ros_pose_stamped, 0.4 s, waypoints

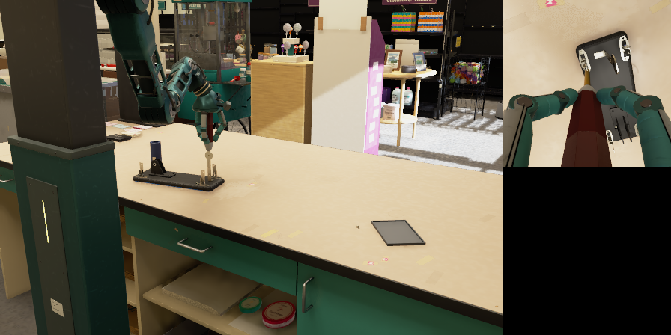R 517 146 154, 0 0 -100, -83 56 0, 25, tips 0 -21 152, 19 11 152, -17 10 152. Base. Camera -717 -969 543, 76 58 -28, 60 -80 -1
pose: {position: {x: 0.5171, y: 0.1465, z: 0.1539}, orientation: {x: -0.471, y: 0.882, z: 0.002, w: 0.001}}
gripper: {position: 0.0249}
thumb: {thumb_x: 0.0000, thumb_y: -0.0213, thumb_z: 0.1516}
index: {index_x: 0.0185, index_y: 0.0107, index_z: 0.1516}
middle: {middle_x: -0.0170, middle_y: 0.0098, middle_z: 0.1522}
base: {forward: 0.0000, left: 0.0000, turn_left: 0.000}

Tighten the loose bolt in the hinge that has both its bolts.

pose: {position: {x: 0.5160, y: 0.1470, z: 0.1487}, orientation: {x: -0.471, y: 0.882, z: 0.002, w: 0.000}}
gripper: {position: 0.0103}
thumb: {thumb_x: -0.0020, thumb_y: -0.0003, thumb_z: 0.1407}
index: {index_x: -0.0105, index_y: 0.0077, index_z: 0.1377}
middle: {middle_x: 0.0139, middle_y: -0.0122, middle_z: 0.1273}
